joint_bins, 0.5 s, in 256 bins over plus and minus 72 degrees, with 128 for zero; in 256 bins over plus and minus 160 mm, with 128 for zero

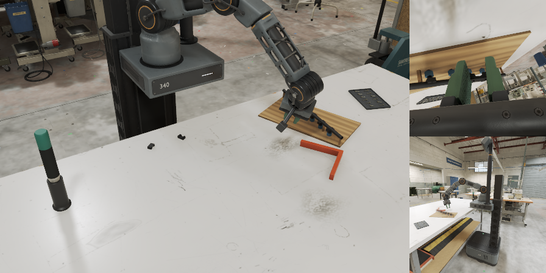R joints -22 64 71 27 70 -118, 490 262 69, -48 27 -83, -76 -61 24, 23. Torso joints 525. Base. Camera 1289 -524 732, -72 41 -57, 50 87 -1

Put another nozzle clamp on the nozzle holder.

113 143 95 115 140 97 0 128 128 128 128
